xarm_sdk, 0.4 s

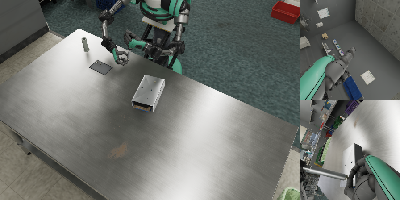R 603 135 178, -34 94 -4, 86 30 -41, 0, tips 19 40 105, 19 54 106, 7 45 62, -10 43 56, -22 42 51. L 600 136 412, -36 -84 40, -93 30 -20, 0, tips 67 -95 80, 21 -43 77, 5 -41 75, -11 -38 72, -27 -40 72. Base. Camera 1612 971 1349, -53 -35 -77, -55 83 -1
right.set_servo_cartesian([602.7, 135.2, 177.7, -95.8, -65.8, 25.4])
right.set_gripper_position(0)
right.move_thumb(18.7, 40.0, 104.8)
right.move_index(19.0, 54.2, 106.4)
right.move_middle(6.8, 45.0, 62.5)
right.move_ring(-10.1, 43.0, 55.7)
right.move_little(-22.0, 42.1, 50.8)
left.set_servo_cartesian([599.6, 135.9, 412.0, -26.0, -63.3, 95.5])
left.set_gripper_position(0)
left.move_thumb(67.1, -94.6, 79.7)
left.move_index(21.4, -43.4, 76.8)
left.move_middle(4.9, -40.9, 74.7)
left.move_ring(-11.1, -37.9, 72.1)
left.move_little(-27.4, -39.5, 71.8)
base.move(0.0, 0.0, 0.0)

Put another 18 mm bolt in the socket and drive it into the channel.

right.set_servo_cartesian([597.8, 134.6, 181.4, -95.3, -67.3, 25.4])
right.move_thumb(19.4, 51.9, 97.7)
right.move_index(22.0, 41.8, 97.6)
right.move_middle(6.8, 45.0, 62.9)
right.move_ring(-10.6, 42.5, 56.0)
right.move_little(-21.6, 42.2, 51.0)
left.set_servo_cartesian([599.0, 135.3, 412.4, -26.2, -63.3, 95.7])
left.move_thumb(63.5, -95.9, 79.7)
left.move_index(21.5, -43.0, 73.4)
left.move_middle(4.9, -41.7, 70.6)
left.move_ring(-11.2, -39.4, 67.8)
left.move_little(-27.5, -39.9, 70.0)
